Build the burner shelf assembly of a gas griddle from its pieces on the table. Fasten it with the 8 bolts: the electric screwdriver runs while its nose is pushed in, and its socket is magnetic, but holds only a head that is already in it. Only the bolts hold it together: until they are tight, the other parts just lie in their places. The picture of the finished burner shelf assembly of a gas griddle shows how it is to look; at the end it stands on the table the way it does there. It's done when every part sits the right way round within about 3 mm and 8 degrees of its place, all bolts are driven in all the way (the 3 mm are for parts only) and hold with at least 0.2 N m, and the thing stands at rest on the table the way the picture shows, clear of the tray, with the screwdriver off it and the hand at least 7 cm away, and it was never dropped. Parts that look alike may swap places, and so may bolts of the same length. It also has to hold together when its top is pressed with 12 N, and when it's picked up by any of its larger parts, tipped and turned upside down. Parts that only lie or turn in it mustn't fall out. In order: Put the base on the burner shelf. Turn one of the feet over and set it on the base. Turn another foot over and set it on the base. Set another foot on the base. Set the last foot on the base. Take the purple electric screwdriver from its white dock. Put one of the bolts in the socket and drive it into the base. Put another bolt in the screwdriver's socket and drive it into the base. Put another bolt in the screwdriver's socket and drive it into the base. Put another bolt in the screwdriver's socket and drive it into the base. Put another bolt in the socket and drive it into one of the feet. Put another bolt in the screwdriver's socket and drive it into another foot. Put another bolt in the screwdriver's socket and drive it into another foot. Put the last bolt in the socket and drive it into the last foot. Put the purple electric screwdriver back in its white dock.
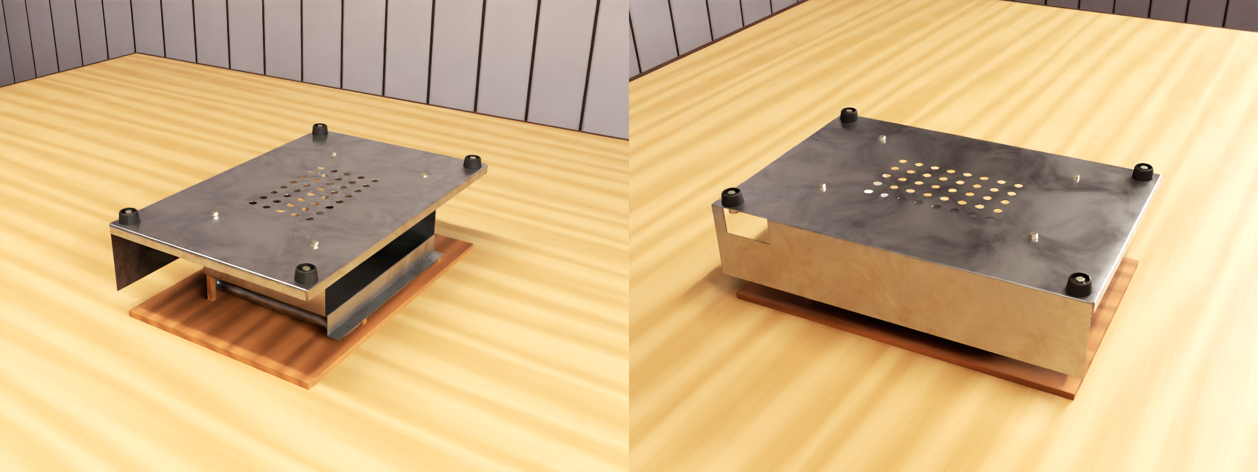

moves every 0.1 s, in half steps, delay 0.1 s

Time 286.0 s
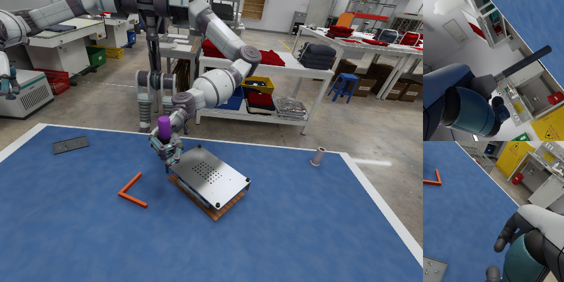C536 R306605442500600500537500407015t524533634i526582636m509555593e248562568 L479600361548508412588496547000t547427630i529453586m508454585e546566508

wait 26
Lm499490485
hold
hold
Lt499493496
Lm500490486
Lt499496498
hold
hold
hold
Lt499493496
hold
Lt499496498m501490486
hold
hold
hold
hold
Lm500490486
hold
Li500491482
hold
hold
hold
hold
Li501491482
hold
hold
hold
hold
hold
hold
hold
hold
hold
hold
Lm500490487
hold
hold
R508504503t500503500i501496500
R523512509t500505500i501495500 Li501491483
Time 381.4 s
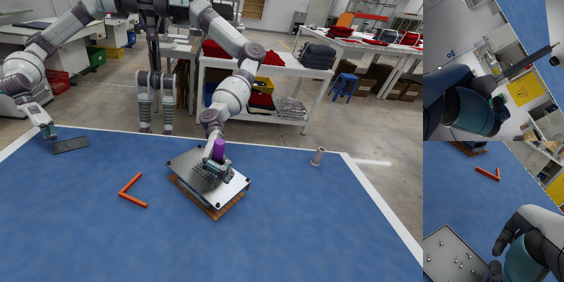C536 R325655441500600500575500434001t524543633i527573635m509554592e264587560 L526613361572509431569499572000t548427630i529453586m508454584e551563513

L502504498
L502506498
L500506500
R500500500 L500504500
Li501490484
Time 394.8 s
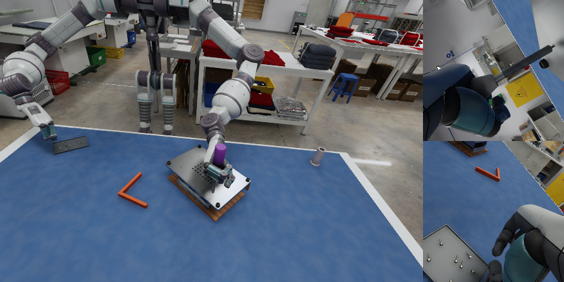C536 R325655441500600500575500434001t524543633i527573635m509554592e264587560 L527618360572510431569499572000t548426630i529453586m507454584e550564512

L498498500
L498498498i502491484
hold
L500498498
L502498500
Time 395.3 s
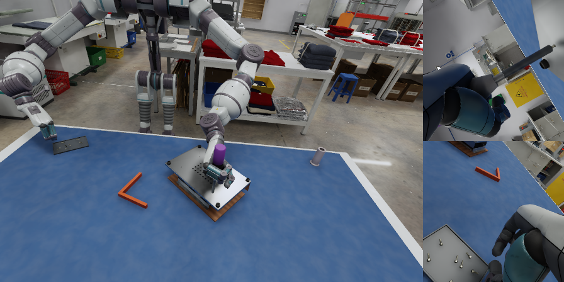C536 R325655441500600500575500434001t524543633i527573635m509554592e264587560 L527618360572510431569498572000t548427630i529453586m507454584e550565512

hold
L502500502
hold
L500500502
L498500502
hold
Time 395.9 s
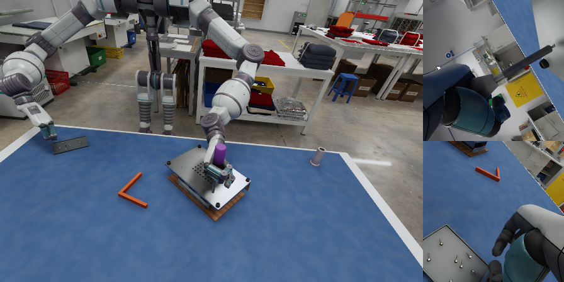C536 R325655441500600500575500434001t524543633i527573635m509554592e264587560 L527618360572510431569499572000t548427630i529453586m508454584e550565512

L498498498
hold
L500498498i501490485
hold
L502498502
hold
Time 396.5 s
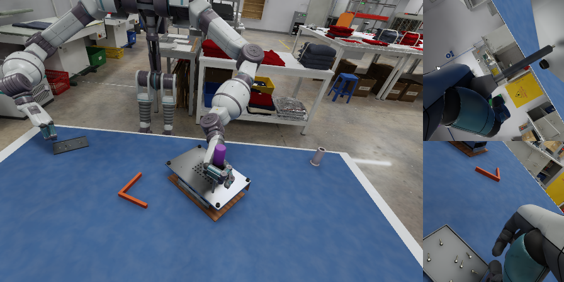C536 R325655441500600500575500434001t524543633i527573635m509554592e264587560 L527618360572510431569498572000t548426630i529453586m507454584e550565512

hold
hold
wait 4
Lm501489488
hold
hold
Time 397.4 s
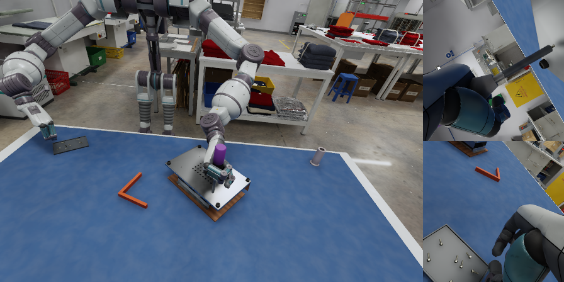C536 R325655441500600500575500434001t524543633i527573635m509554592e264587560 L527618360572510431569499572000t548426630i529453586m508454585e550565512

hold
hold
hold
Lm500489487
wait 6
Li502491484
hold
L500500500
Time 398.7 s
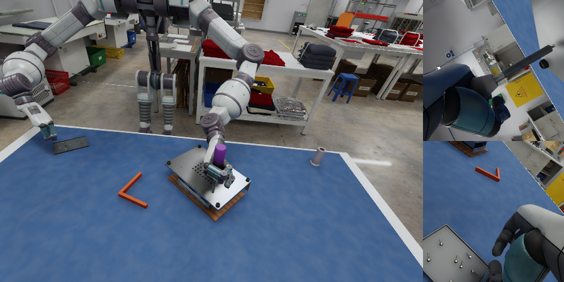C536 R325655441500600500575500434001t524543633i527573635m509554592e264587560 L527618360572510431569499572000t548426630i529453586m508454585e550565512

L500502498
L502504498
L502506498
L502508498
hold
L502506498
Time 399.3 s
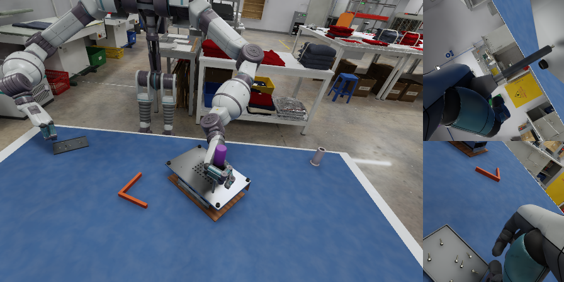C536 R325655441500600500575500434001t524543633i527573635m509554592e264587560 L527619360572511431569499572000t548427630i529453586m508454585e549565512

hold
hold
Lm500490487
hold
L500504500
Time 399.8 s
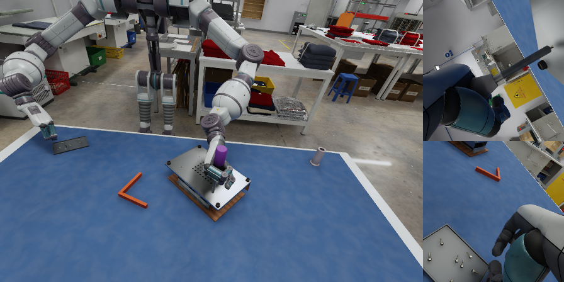C536 R325655441500600500575500434001t524543633i527573635m509554592e264587560 L527619360572512431569499572000t548427630i529453586m508454585e549565512

L500506500i501490485
hold
hold
hold
hold
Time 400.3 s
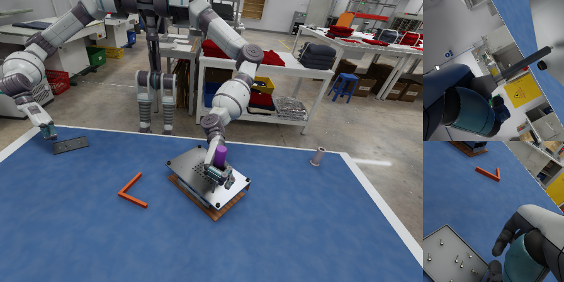C536 R325655441500600500575500434001t524543633i527573635m509554592e264587560 L527619360572512431569499572000t548426630i529453586m507454584e549565512

L500506498
hold
L502506500
hold
hold
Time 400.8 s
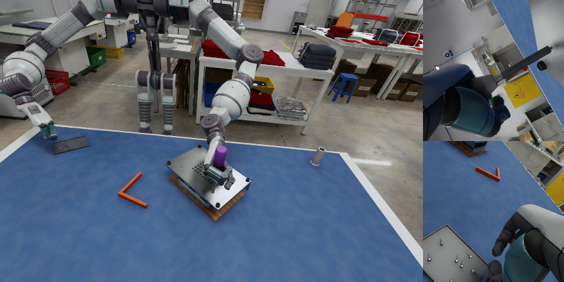C536 R325655441500600500575500434001t524543633i527573635m509554592e264587560 L527620360572512431569499572000t548426630i529453586m507454584e549565512

L500506500
hold
hold
L502506500m500489488
hold
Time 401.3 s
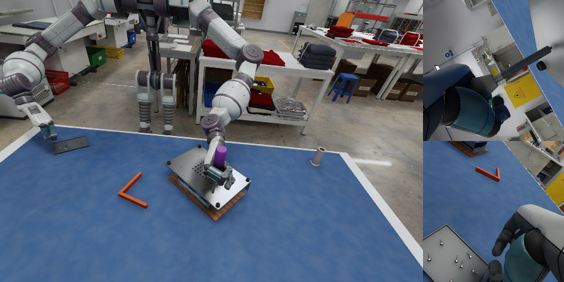C536 R325655441500600500575500434001t524543633i527573635m509554592e264587560 L527620360572512431569499572000t548426630i529453586m507454584e549565512

L500508500
hold
L502508498
hold
hold
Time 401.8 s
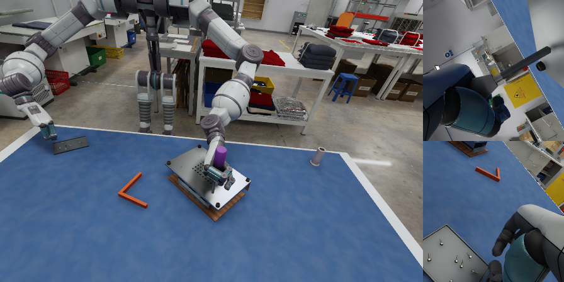C536 R325655441500600500575500434001t524543633i527573635m509554592e264587560 L527620360572512431569499572000t548426630i529453586m507454585e549565512

L500508500i502490485m501490487
hold
hold
hold
hold
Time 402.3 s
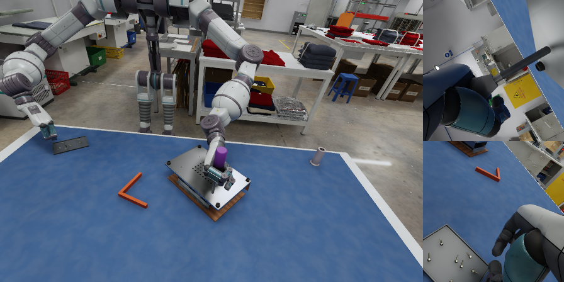C536 R325655441500600500575500434001t524543633i527573635m509554592e264587560 L527620360572512431569499572000t548426630i529453586m508454584e549566512

L502508500
hold
hold
hold
hold
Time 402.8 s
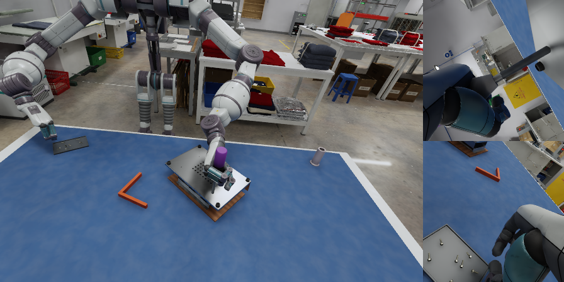C536 R325655441500600500575500434001t524543633i527573635m509554592e264587560 L527620360572512431569499572000t548426630i529453586m508454584e549566512

hold
hold
hold
hold
Li502490485m500489488
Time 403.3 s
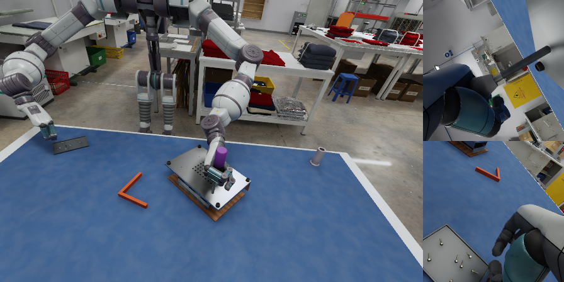C536 R325655441500600500575500434001t524543633i527573635m509554592e264587560 L527620360572512432569499572000t548427630i529453586m508454584e549566512

hold
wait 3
L500506502
L500502502m500489488
L498500502
L497500504
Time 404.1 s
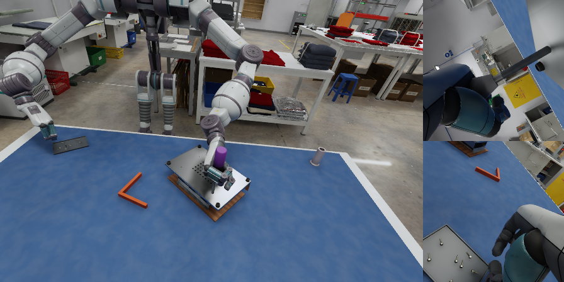C536 R325655441500600500575500434001t524543633i527573635m509554592e264587560 L527620360572512431569499572000t548427630i529453586m508454584e549566512

L497500504e502496498
L497498504498500498500
L498496502
Li501490485
L500492500
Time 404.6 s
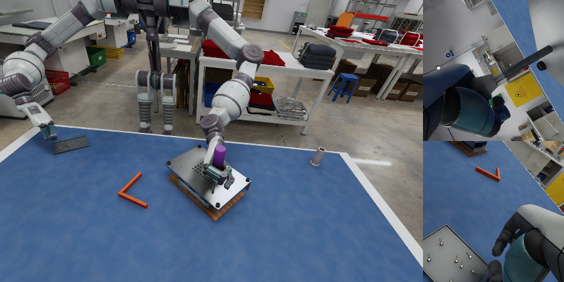C536 R325655441500600500575500434001t524543633i527573635m509554592e264587560 L527619360572510431569499572000t548427630i529453586m507454584e550565512

L500490500
L500486500
L500488502
L500492502
L500492500
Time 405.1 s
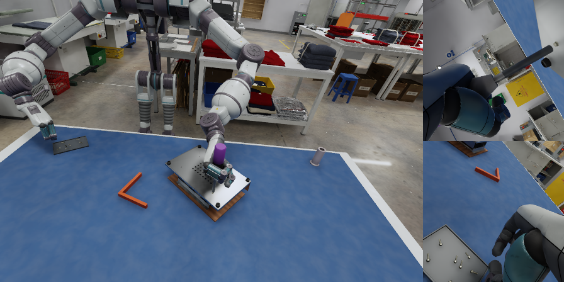C536 R325654441500600500575500434001t524543633i527573635m509554592e264587560 L527617360572509431569499572000t548426630i529453586m507454584e550564512

L500494500
hold
L500498502
Lm501489488
hold
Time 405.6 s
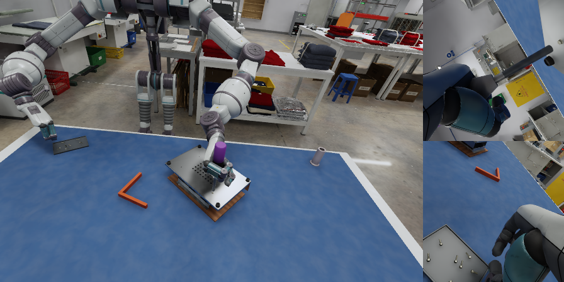C536 R325654441500600500575500434001t524543633i527573635m509554592e264587560 L527615360572509431569499572000t548426630i529453586m507454585e551563512

hold
hold
Li502491485
hold
hold
hold
hold
Lm500490487
hold
hold
hold
hold
hold
hold
hold
hold
hold
Lm500489488
hold
Li501490485
hold
hold
hold
hold
hold
Lm500490487
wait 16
Li502491484
hold
hold
Lm500489488
hold
hold
hold
hold
hold
hold
hold
hold
hold
hold
hold
hold
Li501490485
Lm501489487
hold
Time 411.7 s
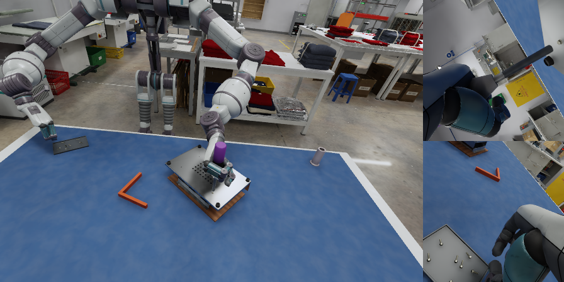C536 R325655441500600500575500434001t524543633i527573635m509554592e264587560 L527616360572509431569499572000t548426630i529453586m508454584e551563512

hold
hold
hold
hold
hold
hold
Li502490485
hold
hold
Lm500489487
hold
hold
hold
hold
hold
hold
hold
hold
hold
hold
hold
hold
hold
Lm500490487
hold
hold
hold
hold
hold
hold
Li501490485m500489488
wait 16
Li502491484
Lm500490487
hold
hold
hold
hold
hold
hold
Li502490485
hold
hold
hold
hold
hold
hold
Li501490485
hold
Lm501489488
hold
hold
hold
hold
hold
Lm500489488
hold
hold
hold
hold
hold
hold
hold
Li502491485
Lm500490487
hold
hold
hold
hold
hold
hold
hold
hold
hold
hold
hold
hold
hold
Lm500489488
Li501490485
hold
hold
hold
hold
hold
hold
hold
hold
Li502490485
hold
hold
hold
hold
hold
hold
Lm501490487
hold
hold
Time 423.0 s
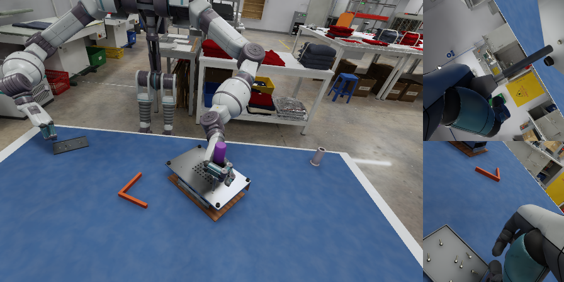C536 R325655441500600500575500434001t524543633i527573635m509554592e264587560 L527616360572509431569499572000t548426630i529453586m508454584e551563512

hold
hold
hold
hold
hold
Lm500489488
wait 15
R500512500500500498500
R498528500501500494500 Lm500490487
R498552502501502490500
R496570501502502486500
R498568502502500488500
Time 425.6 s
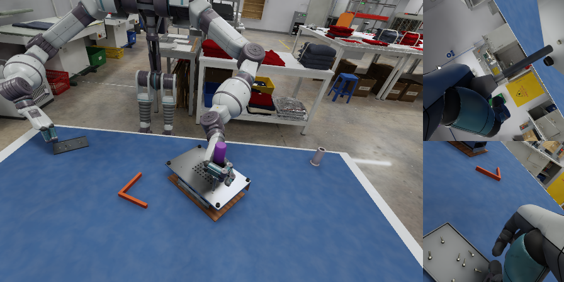C536 R325659441503600501575499434001t524543633i527573635m509554592e265590560 L527616360572509431569499572000t548426630i529453586m508454584e551563512

R498552502501500492500
R500532500
R500522502 Li501490485
R500510500
hold
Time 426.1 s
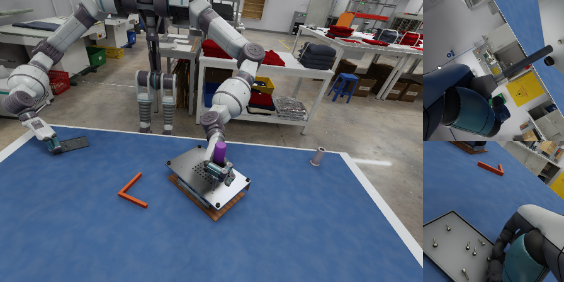C536 R325673441510599503574494433001t524543633i527573635m509554592e270595560 L527616360572509431569499572000t548426630i529453586m508454584e551563512

hold
Rt500501501
hold
hold
Lm500489488
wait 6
Rt500499500
hold
hold
Li502491484
hold
R500502502t500503500i500498500
Rt500505500i501496500
Ri501496500
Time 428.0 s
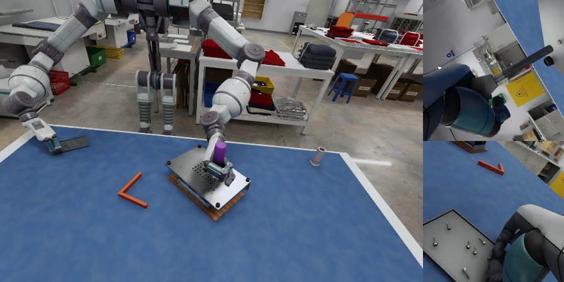C536 R325673441510599502574494433000t524544633i527573635m509554592e270595560 L527616360572509431569499572000t548426630i529453586m507454584e551563512

Rt500504500i500496500
Rt500503500i500496500
Rt500504500i500496500
Rt500500499i500499499
Rt500503498i500497498m500500498
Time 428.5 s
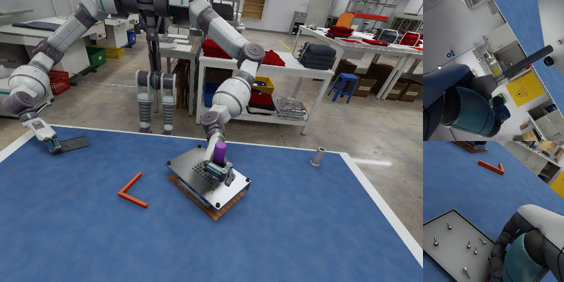C536 R325673441510599503574494433000t524549633i528567635m509554592e270595560 L527616360572509431569499572000t548426630i529453586m507454584e551563512

Rt501504498i501496498m500499496 Li502490485
hold
Rm500500496
Rt500502499i500497499m500500496
Rm500500496 Lm501490487
